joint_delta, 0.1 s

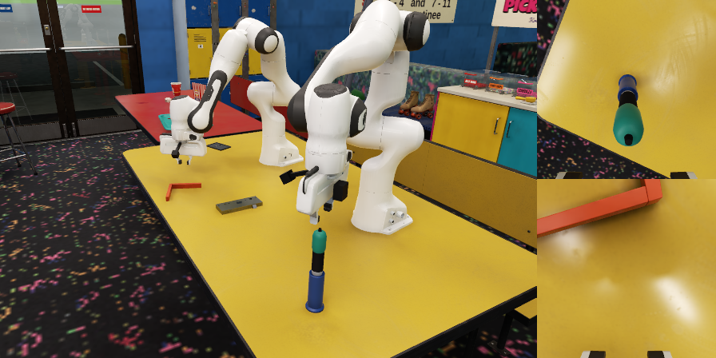R joints 53 22 -45 142 38 26 -76, 520 -338 80, 0 0 -100, 79 -61 0, 29. L joints -43 -1 10 129 0 52 -93, 496 640 275, 0 0 -100, -87 -50 0, 60. Camera 1016 1326 711, -45 -81 -39, -88 48 1

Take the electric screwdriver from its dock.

R444493496510486492386494
